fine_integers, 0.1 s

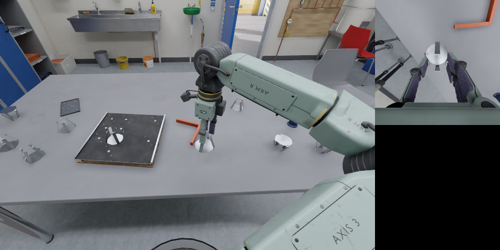R 627 -82 166, 0 -1 -100, 88 -47 0, 43. Base. Camera 239 -4 557, 74 -3 -67, -4 -100 0
62669,-8222,16638,26864,16174,-36,4281,0,0,0

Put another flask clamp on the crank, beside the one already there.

63316,-3102,16525,25562,18239,-18,3708,0,1,1
